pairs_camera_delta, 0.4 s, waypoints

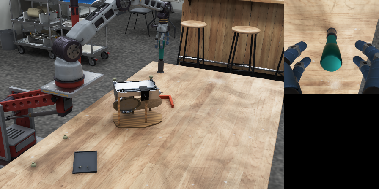R 137 -345 2350, -2 92 39, 41 -35 84, 96, tips 18 -58 147, 18 55 147, -18 55 147, -18 -55 147. Base. Camera 825, 2 -92 -40

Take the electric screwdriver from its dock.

position x=-1 y=+46 z=+20 rotation rx=+0.1 ry=+0.0 rz=-0.1 grip=-26 thumb thumb_x=+0 thumb_y=+12 thumb_z=+0 index index_x=+0 index_y=-18 index_z=+0 middle middle_x=+0 middle_y=-18 middle_z=+0 ring ring_x=+0 ring_y=+18 ring_z=+0 | base forward=+0 left=+0 turn_left=+0.0
